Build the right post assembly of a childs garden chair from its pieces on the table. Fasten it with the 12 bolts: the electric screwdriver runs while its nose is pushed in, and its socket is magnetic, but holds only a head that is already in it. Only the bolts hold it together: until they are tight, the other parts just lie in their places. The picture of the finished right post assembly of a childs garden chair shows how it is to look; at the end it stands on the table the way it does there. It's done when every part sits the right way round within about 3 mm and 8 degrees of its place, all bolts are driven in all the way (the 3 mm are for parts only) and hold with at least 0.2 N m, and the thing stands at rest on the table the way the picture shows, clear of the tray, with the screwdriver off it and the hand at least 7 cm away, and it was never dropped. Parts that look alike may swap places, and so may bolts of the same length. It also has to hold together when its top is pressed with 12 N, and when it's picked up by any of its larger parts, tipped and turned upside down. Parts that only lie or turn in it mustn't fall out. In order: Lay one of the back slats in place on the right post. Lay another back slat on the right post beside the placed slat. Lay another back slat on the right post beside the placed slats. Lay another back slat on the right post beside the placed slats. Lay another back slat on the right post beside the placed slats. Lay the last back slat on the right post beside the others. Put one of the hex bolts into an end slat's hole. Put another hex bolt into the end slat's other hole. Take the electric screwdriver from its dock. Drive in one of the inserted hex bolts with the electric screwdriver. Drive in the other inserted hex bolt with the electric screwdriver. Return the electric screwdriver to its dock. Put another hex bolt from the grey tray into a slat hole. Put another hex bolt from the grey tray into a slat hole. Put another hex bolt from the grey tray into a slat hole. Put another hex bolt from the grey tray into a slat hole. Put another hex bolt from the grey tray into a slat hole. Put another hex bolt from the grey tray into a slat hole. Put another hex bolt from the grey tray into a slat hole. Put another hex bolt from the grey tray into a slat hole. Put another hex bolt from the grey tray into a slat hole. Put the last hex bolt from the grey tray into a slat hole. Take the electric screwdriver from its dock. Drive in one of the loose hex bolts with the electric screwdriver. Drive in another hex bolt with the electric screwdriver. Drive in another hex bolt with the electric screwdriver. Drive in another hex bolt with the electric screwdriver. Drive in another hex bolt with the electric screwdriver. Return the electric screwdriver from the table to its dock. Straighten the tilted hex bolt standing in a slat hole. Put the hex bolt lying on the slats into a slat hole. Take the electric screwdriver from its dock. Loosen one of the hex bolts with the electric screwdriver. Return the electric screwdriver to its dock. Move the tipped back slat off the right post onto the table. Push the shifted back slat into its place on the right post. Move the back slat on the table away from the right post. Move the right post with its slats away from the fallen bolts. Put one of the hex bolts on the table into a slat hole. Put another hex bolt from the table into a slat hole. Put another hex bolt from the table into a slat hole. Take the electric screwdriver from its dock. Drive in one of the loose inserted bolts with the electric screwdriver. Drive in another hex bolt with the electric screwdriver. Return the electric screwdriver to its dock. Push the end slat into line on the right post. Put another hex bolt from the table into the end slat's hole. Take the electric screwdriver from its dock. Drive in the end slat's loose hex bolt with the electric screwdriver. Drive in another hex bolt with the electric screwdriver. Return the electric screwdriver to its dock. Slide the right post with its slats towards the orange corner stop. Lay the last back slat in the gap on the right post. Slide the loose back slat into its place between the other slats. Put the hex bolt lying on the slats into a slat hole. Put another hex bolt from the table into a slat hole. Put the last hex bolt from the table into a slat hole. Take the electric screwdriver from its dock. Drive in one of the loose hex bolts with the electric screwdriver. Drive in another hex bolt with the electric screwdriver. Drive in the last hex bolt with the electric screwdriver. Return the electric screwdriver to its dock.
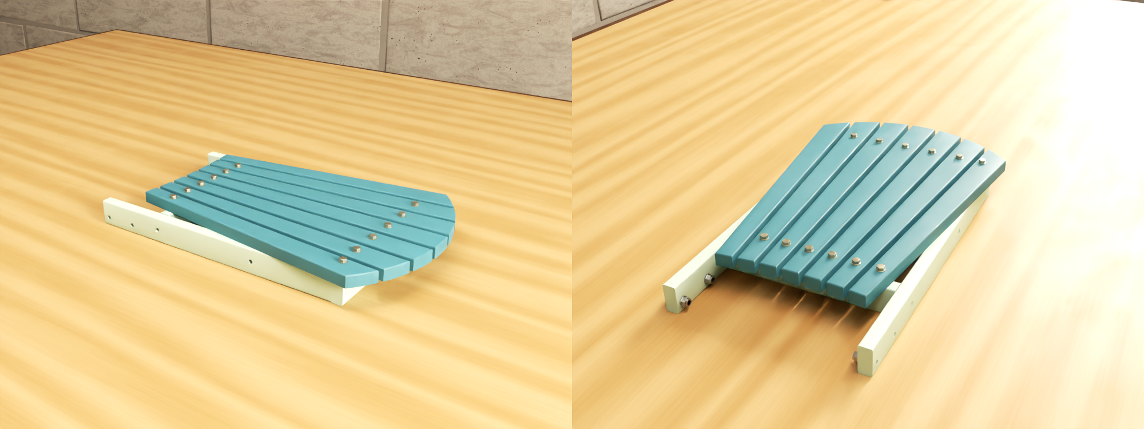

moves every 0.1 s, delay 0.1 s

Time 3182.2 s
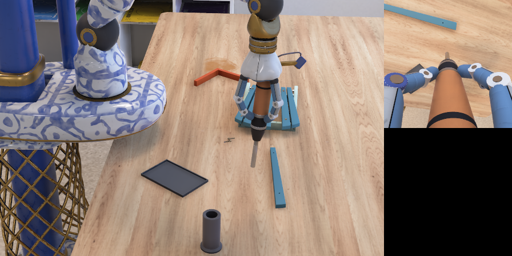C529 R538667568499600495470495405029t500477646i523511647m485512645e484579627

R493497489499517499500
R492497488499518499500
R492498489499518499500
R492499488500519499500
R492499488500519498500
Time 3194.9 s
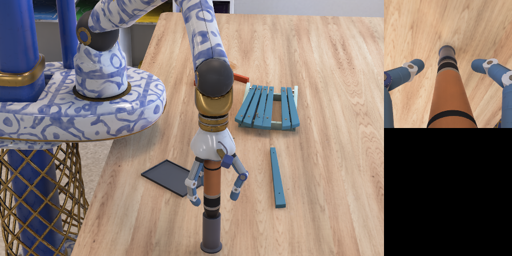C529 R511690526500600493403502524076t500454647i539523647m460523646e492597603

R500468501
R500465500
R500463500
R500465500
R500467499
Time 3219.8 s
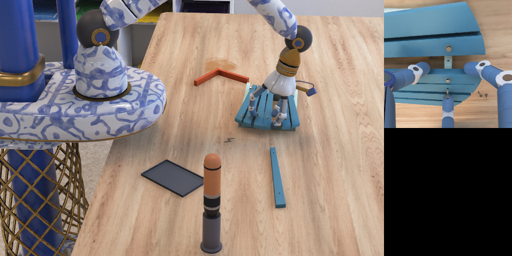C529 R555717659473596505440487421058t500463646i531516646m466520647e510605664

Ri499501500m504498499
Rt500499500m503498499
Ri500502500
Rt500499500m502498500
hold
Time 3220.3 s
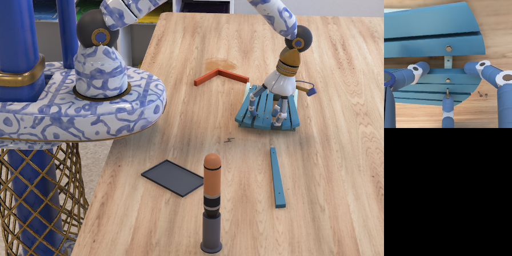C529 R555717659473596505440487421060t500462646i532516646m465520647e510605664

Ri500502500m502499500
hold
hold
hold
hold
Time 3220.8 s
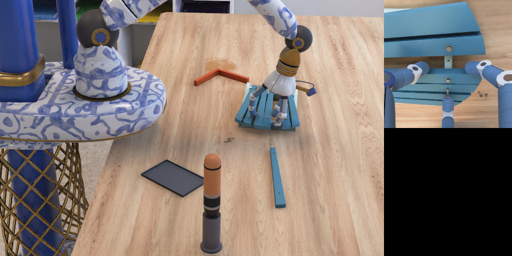C529 R555717659473596505440487421061t500461646i532517646m465520647e510605664

hold
Ri499501500m503498499
hold
hold
hold
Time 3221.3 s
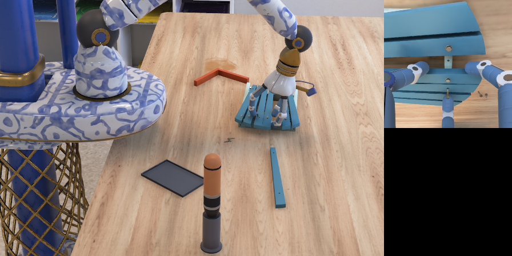C529 R555717659473596505440487421061t500461646i532517646m465520647e510605664

Rt500501500i498501500
Rm504498499
hold
Rm503498500
Ri499501500
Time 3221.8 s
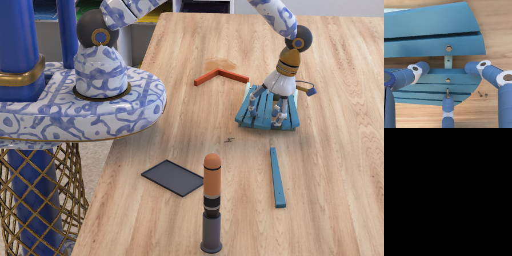C529 R555717659473596505440487421061t500462646i532517646m465520647e510605664

Rt500499500
hold
Ri500501500m502499499
hold
Rt500501500i499501500m504498499
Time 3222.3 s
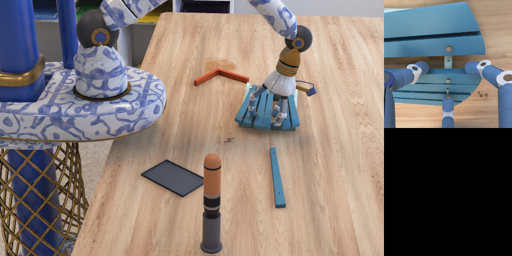C529 R555717659473596505440487421062t500461646i532517646m465520647e510605664

Rt500503500i496500500m506497499
Ri495499500m507496499
Ri496499500m506497499
Rt500501500i498500500m504497500
Ri499501500
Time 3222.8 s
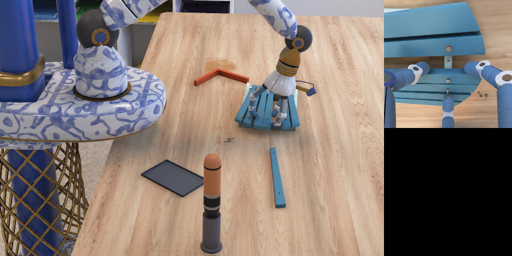C529 R555717659473596505440487421060t500462646i531517646m465520647e510605664

Rt500499500m503498500
Ri500501500
Rm502499499
Ri500502500
hold
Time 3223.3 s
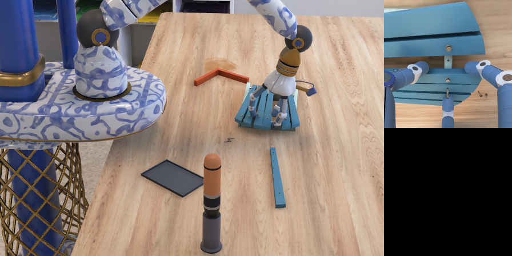C529 R555717659473596505440487421061t500461647i532517646m465520647e510605664

hold
hold
hold
hold
hold
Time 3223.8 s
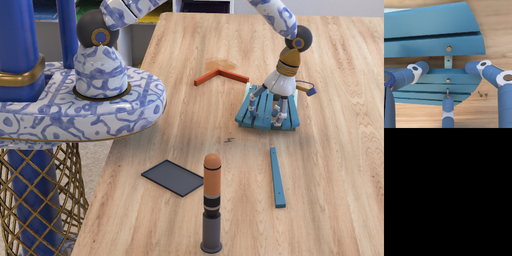C529 R555717659473596505440487421062t500461647i533517646m465520647e510605664

hold
hold
hold
hold
hold
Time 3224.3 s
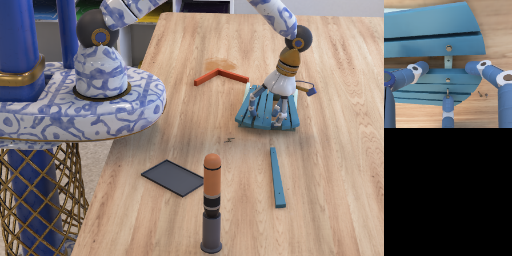C529 R555717659473596505440487421062t500461647i533517646m465520647e510605664

hold
hold
hold
hold
hold
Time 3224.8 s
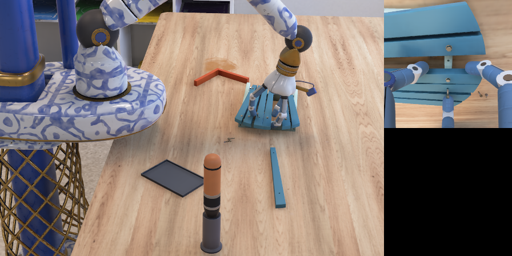C529 R555717659473596505440487421062t500461647i533517646m465520647e510605664

hold
hold
hold
hold
hold
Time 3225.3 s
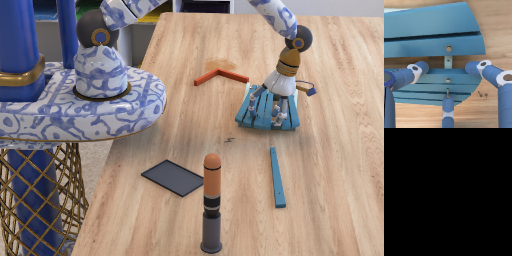C529 R555717659473596505440487421062t500461647i533517646m465520647e510605664

Rt500505499i493497498m509495498
Rt500513496i483491494m519489494
Rt500521493i474486489m528484489
Ri476489490
Rt500513496i483496494m523486491
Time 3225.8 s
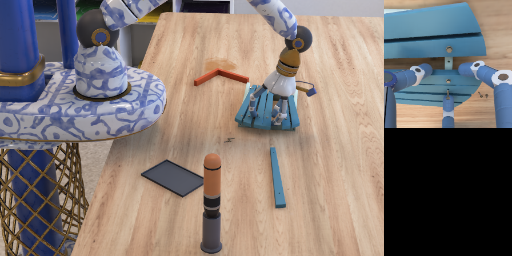C529 R555717659474596505439487421047t500468644i524508643m467520646e510605664

Rt500504500i494503500m516489495
Rt500500501i499506501m511492497
Rt500498501i502507502m508494498
Rt500497501i504508502m506495498
Rt500496501i505508502m504496499
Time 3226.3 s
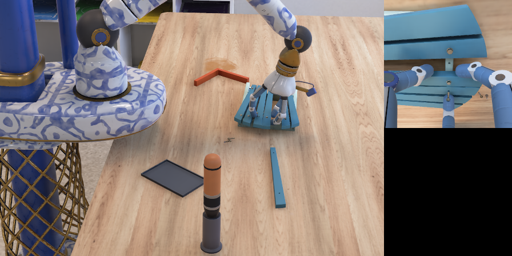C529 R555717659474596505439488421048t500468645i524508644m467520647e510605664

Rt500496501i504507502m503497499
Rt500496501i503506501m503497499
hold
Rt500502499i496501499m508495498
Rt500506499i492497498m512493497
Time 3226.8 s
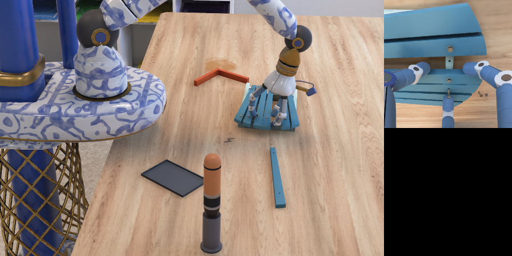C529 R555717659473596505440487421058t500463646i530515646m466520647e510605664

Rt500509498i488495497m515491496
hold
Rt500505499i491498498m514492496
Rt500501499i496502499m511495497
Rt500499500i499504500m508497498
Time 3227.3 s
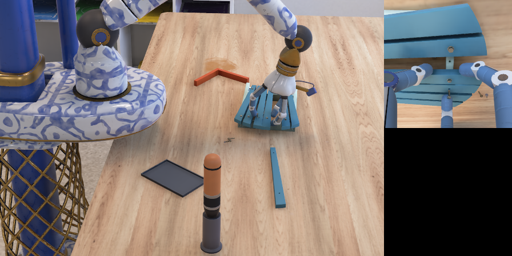C529 R555717659474596505440487421051t500467646i527511645m465517647e510605664

Rt500498500i501505500m506499498
Rt500497501i502505501m505500499
hold
Rt500501500i497502500m509497499
Rt500505499i493498498m512495497
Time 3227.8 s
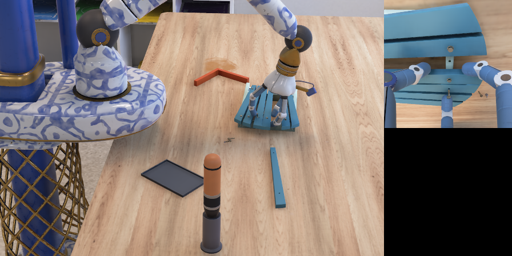C529 R555717659473596505440487421056t500464646i529514646m465518647e510605664

Rt500506499i492498498m513494497
Rt500504499i493499498m512496497
Rt500502499i495500499m511497498
Rt500500499i498502500m508498499
Rt500499500i499503500m507499499
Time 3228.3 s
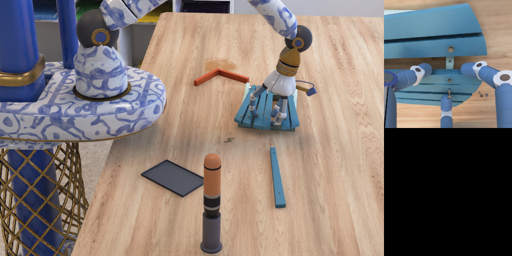C529 R555717659473596505439487421053t500465645i528513645m465517647e510605664

Rt500503499i494500499m512496497
Rt500511497i485494495m522491493
Rt500520493i475489488m532485486
hold
Rt500512497i486495495m515494494
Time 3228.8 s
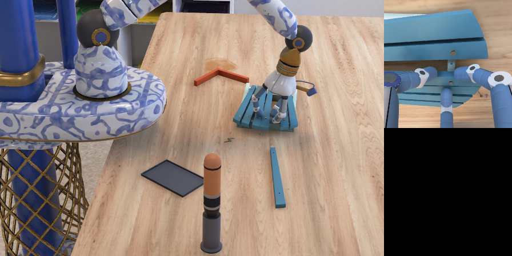C529 R555717659473596505439487421010t500481640i510504637m491505636e510605664

Rt500487507i517512510m482511511
Rt500480508i522513511m477514512
R500500500t500479506i520512508
Rt500494500i519511506m490506502
Rt500502499i511507503m493505501
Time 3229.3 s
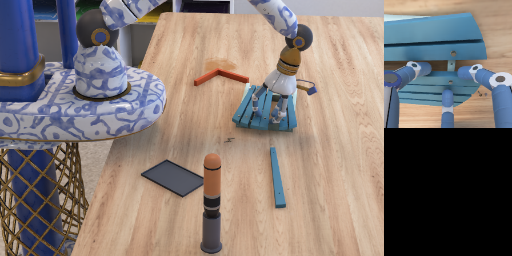C529 R556717659473596505440487421049t500463648i528516646m474513646e510605664

Rt500505498i502502500m494505501
Rt500502499m494505501
Ri498499499m495505501
Rm495506501
Ri499499500
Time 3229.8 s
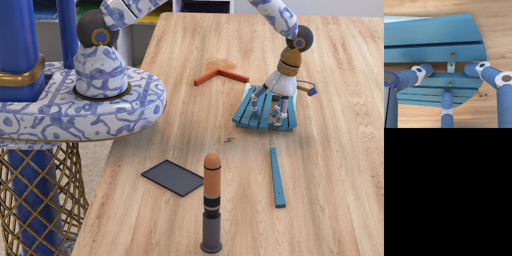C529 R556717659473596505440487421051t500467646i530517646m471515646e510605664

hold
hold
hold
Rm497505501
Rm497505502
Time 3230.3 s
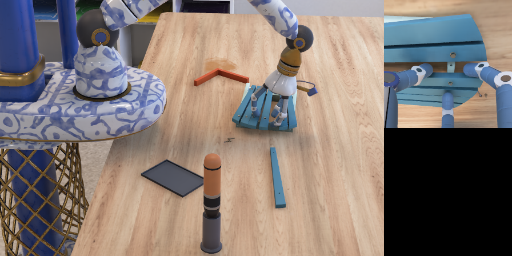C529 R556717659473596505440487421051t500467646i529517646m471517646e510605664

Rm497504502
hold
hold
hold
Rm495501501
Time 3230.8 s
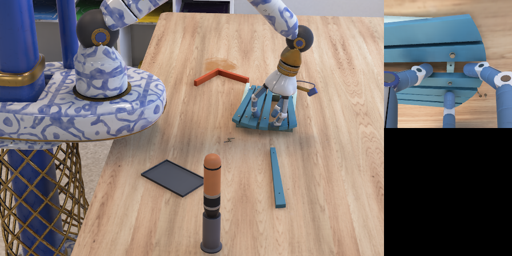C529 R556717659473596505440487421051t500467646i529517646m472519647e510605664

hold
Rm494500501
hold
Rm494500501
hold
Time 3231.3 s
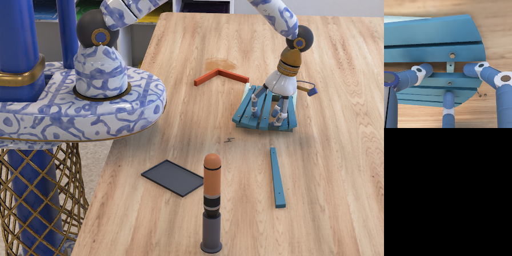C529 R556717659473596505440487421051t500467646i529517646m471517647e510605664

hold
hold
hold
Rm496503500
hold
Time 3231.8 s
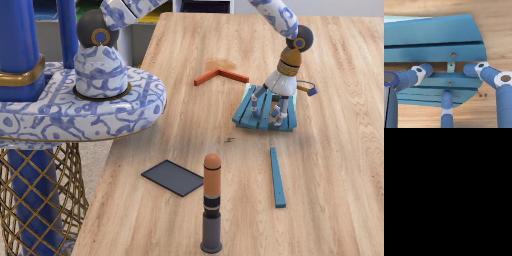C529 R556717659473596505440487421051t500467646i529517646m470515647e510605664

hold
hold
Rm498504501
hold
Rm499505501
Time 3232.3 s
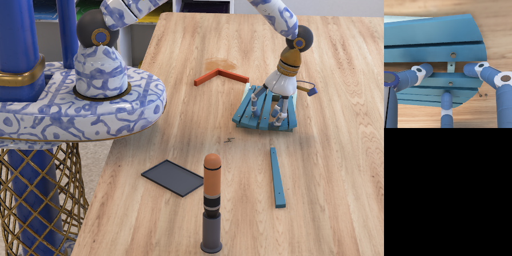C529 R556717659473596505440487421051t500467646i529517646m469515646e510605664

hold
Rm499505501
hold
hold
hold
hold
